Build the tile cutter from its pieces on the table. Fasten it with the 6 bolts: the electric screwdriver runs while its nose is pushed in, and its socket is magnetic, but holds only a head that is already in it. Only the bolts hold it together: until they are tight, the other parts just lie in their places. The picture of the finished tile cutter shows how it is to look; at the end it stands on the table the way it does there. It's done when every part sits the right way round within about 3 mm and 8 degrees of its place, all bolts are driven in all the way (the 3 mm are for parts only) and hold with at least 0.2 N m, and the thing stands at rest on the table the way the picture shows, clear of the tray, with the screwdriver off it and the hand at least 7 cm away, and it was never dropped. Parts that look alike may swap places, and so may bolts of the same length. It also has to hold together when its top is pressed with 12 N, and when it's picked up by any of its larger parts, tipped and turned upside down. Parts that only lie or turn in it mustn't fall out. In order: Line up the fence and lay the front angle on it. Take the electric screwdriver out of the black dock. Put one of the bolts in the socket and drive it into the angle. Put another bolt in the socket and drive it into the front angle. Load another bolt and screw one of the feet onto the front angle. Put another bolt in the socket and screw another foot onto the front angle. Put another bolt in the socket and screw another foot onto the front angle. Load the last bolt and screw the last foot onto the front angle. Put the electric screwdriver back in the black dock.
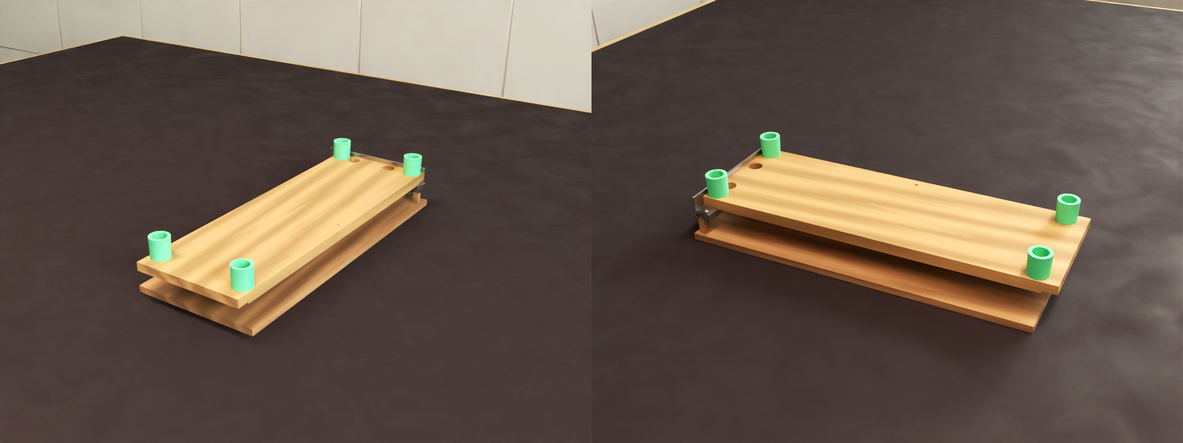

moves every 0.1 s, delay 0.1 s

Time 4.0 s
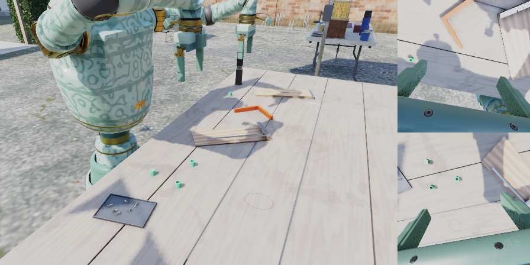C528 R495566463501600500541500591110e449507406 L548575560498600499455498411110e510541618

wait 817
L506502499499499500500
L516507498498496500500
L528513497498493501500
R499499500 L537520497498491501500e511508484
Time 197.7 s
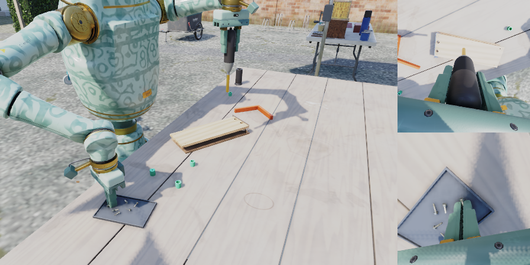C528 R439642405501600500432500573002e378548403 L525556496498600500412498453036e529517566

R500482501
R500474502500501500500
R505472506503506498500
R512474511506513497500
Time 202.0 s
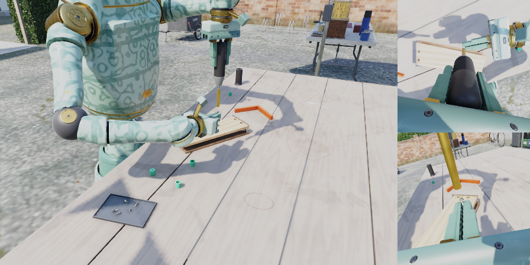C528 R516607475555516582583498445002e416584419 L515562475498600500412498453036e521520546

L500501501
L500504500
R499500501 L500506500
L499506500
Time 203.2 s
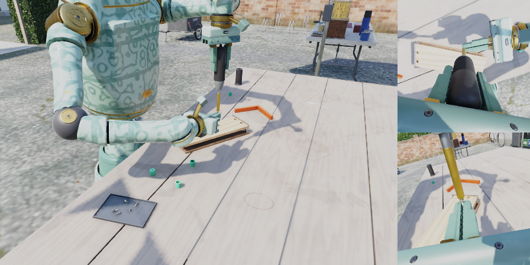C528 R516606475555516582583498445001e416584418 L516566475498600500412498453036e522522546

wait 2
L499499500
L499500500
L499501500
L499501500
L499502501
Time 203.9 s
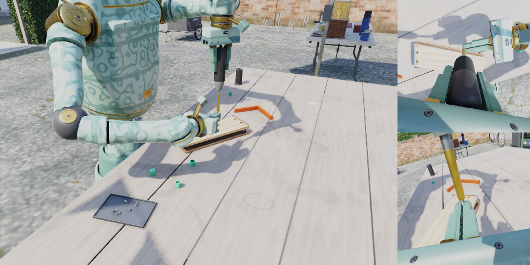C528 R516606475555516582583498445001e416584418 L516566475498600500412498453036e522523546

L499503501
R500498500501500499500 L499503501
R500497500503500498500 L499504500
R500497500507500496500 L499504501
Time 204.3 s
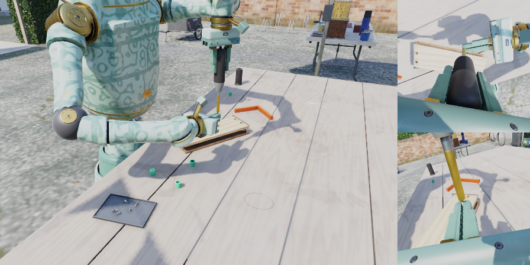C528 R516607475555516582583498445001e416584419 L515567475498600500412498453036e522523546

R500497501509500494500e497519518 L499504501
R501496501509500494500
R500498501507500496500e499515515
hold
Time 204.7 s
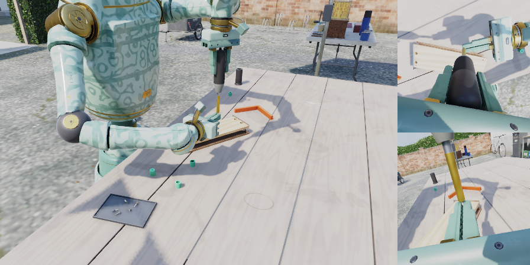C528 R516607476555505583583499445001e415590424 L515568475498600500412498453036e522524546

hold
R500497501
L499500500
L499499500
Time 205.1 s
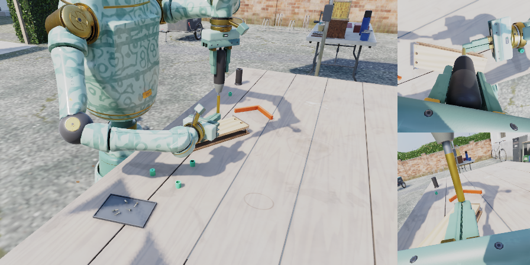C528 R517607476555502583583499445001e415592426 L515568475498600500412498453036e522524546

L499498500
hold
hold
hold
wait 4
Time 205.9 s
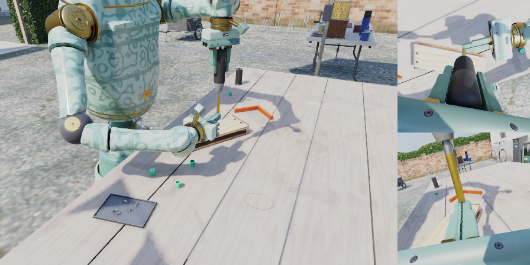C528 R517607476555501583583499445001e415592426 L515568475498600501412499453036e522523546

hold
hold
hold
hold
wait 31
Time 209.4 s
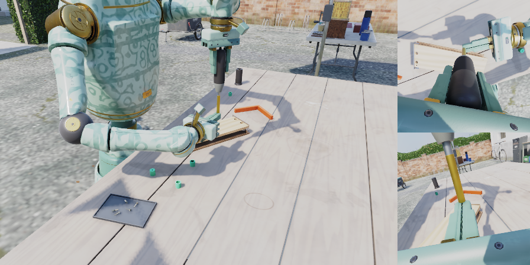C528 R517607476555501583583499445001e415592426 L515568475498600501412499453036e522523546

hold
R500500500500500499515
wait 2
R499499501
L499497501
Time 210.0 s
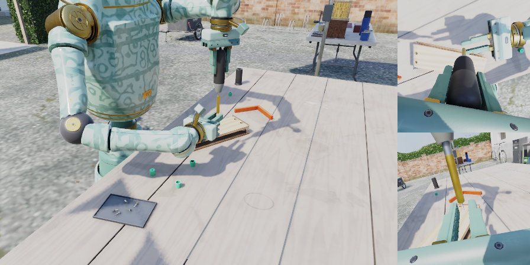C528 R517607476555501583583498445015e415592426 L515568475498600500412498453036e522524546

L499493501
R498500499e498502503 L500489502
R496500495 L504487506
R495500494499500501503e495501501 L509490514
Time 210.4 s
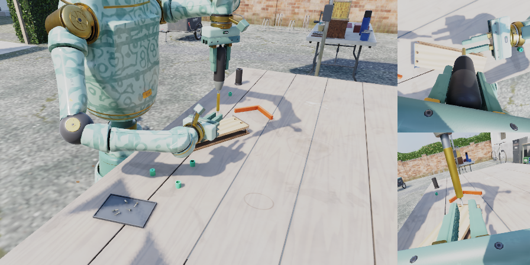C528 R516607475555500583583498445015e415593427 L516565476498600500412498453036e522522546

R496502498497500502500 L514500523
R501505508494499504493 L519508530
R508508522490498506500 L522513533
R515510532488497507497 L523515535
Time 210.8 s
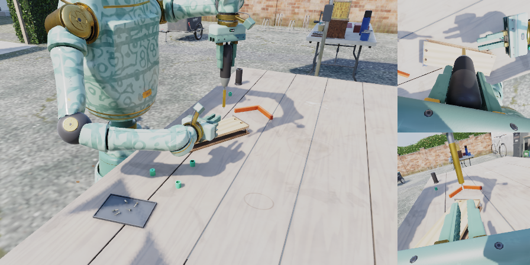C528 R515608475555506583584499445012e414592426 L521566484498600500412498453036e526523555

R518511537487497507500 L522516535e511518534
R519512539486497508500 L522515535
R520512540486497508500 L522515535
R520512539486498508492 L523514535
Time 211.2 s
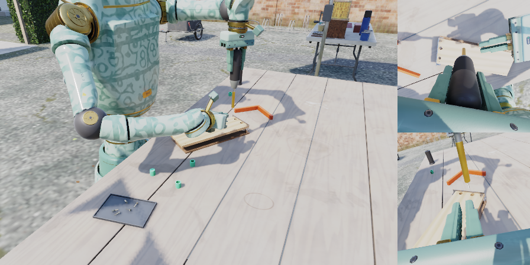C528 R524614492548530582587498450008e426588426 L532574500498600500412498453036e531530570

R518512537486498508500 L521514535
R515514534487498507500 L519516532
R512517526490498506500 L514519525
R508520517493499504500 L510521516e499520515
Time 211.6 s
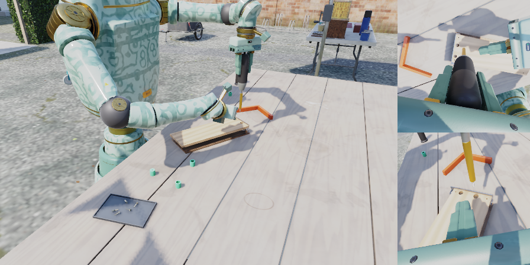C528 R530619505542547577588498453000e443582431 L540580513498600500412498453036e532535584

R503522507 L504522507
R500522502 L500521502
R499516500500500500500 L499515500
R499509501 L499508501
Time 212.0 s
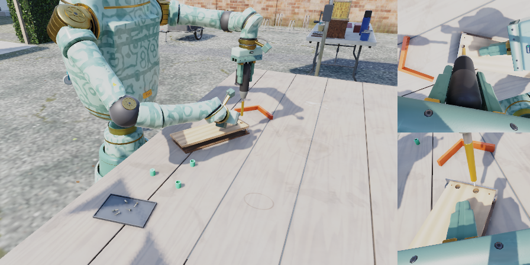C528 R533629510539553575589499454000e447584437 L543591517498600500412498453036e532543588

R499504501 L499503501500501500500
hold
hold
hold
hold
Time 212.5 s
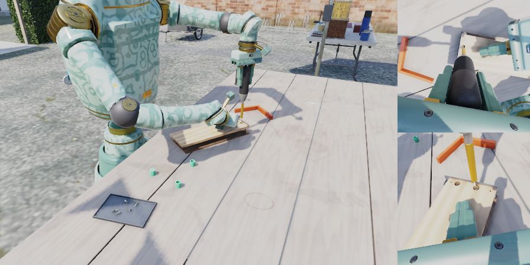C528 R533631510539553575589499454000e447585438 L543593517498600500411498454036e532545588

hold
hold
hold
hold
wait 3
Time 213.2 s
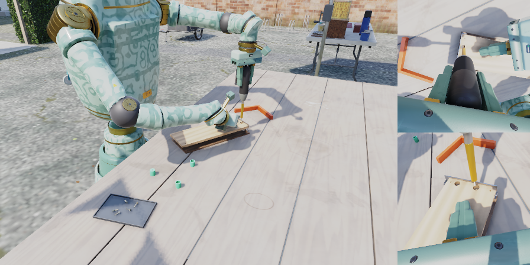C528 R533631510539553575589499454000e447585438 L543593517498600500411498454036e532545588

hold
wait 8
R500501500
R501502500
R501504500
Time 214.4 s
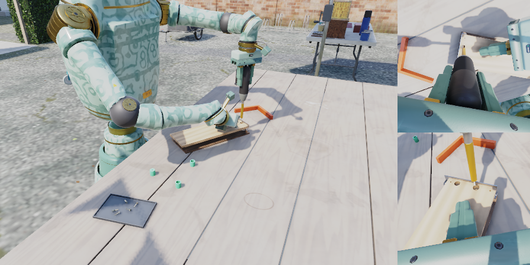C528 R533631510539553575589499454000e447585438 L543593517498600500411498454036e532545588

R500505500
R500506500
R500505500
R499505500
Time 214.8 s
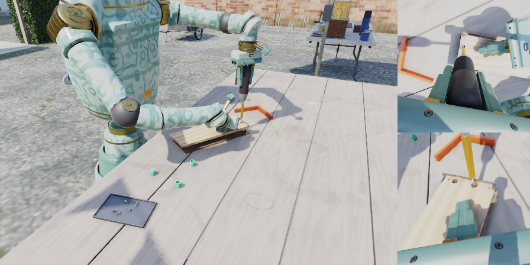C528 R533633510539553575589499454000e447586440 L543593517498600500411498454036e532545588

R499506500
hold
hold
hold
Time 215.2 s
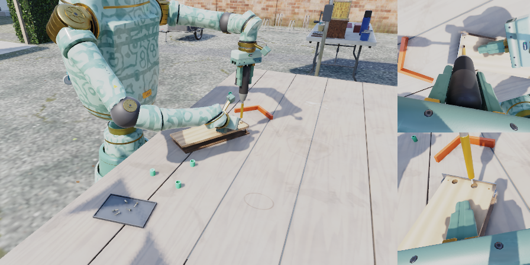C528 R533633510540552575589499454000e447587440 L543593517498600500411498454036e532545588

hold
hold
hold
hold
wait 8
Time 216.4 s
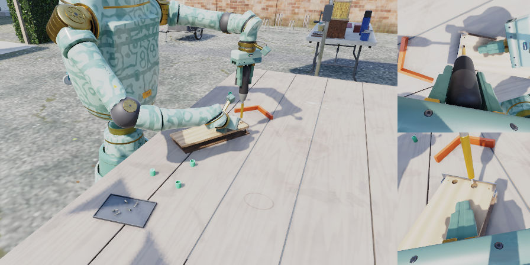C528 R533633510540552575589499454000e447587440 L543593517498600500411498454036e532545588

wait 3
L500499500
L501501500
L501503500
L501506500
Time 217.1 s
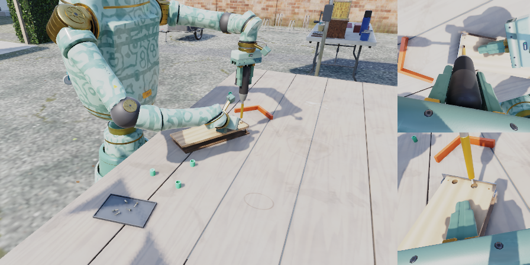C528 R533633510540552575589499454000e447587440 L543593517498600500411498454036e532545588

L501506500
L501504501500499500500
L501502500
hold
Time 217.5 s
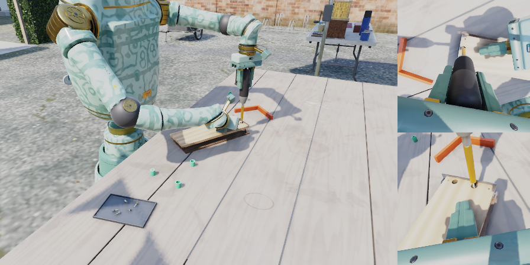C528 R533633510540552575589499454000e447587440 L543596517498600500412498453036e531547588

L500499500
hold
hold
hold
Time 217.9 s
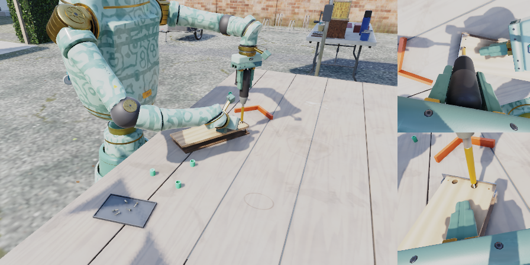C528 R533633510540552575589499454000e447587440 L543596518498600500412498453036e531547588

hold
L500499500
L500501500
L500504500
L500505500
L500505500
L500504500
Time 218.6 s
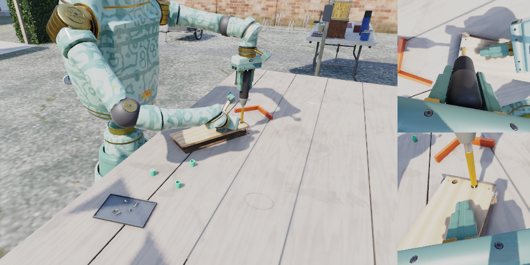C528 R533633510540552575589499454000e447587440 L543598518498600500412498453036e531548588

L500504500
L500504500
L500506500
hold
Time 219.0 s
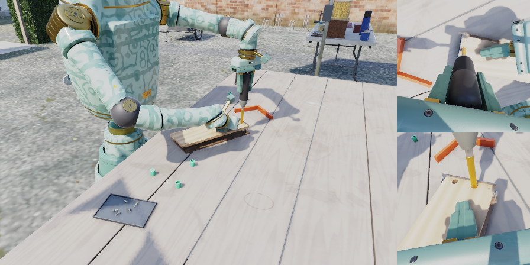C528 R533633510540552575589498454000e447587440 L543600518498600500412498453036e531549588

hold
hold
hold
hold
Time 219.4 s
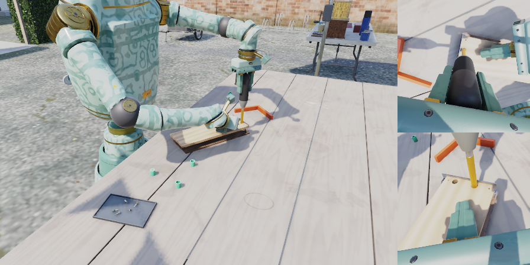C528 R533633510540552575589498454000e447587440 L543600518498600500412498453036e531550588

hold
Le502488502
hold
L500503500
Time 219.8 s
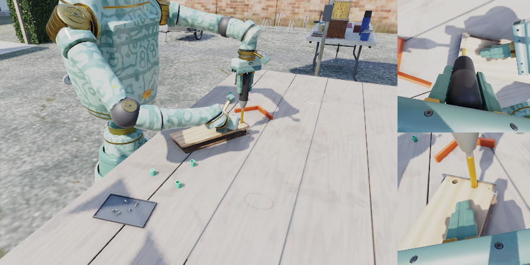C528 R533633510540552575589499454000e447587440 L543600518498600500412498453036e531548588

L500505500
hold
hold
L500504500
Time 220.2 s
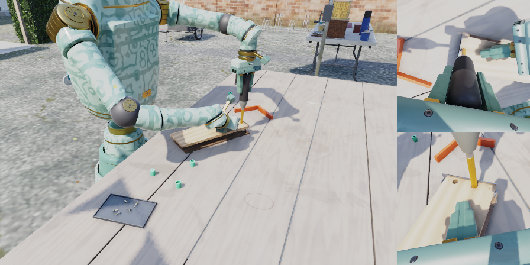C528 R533633510540552575589499454000e447587441 L543600517498600501412498453036e531546588

hold
L500505500
hold
hold
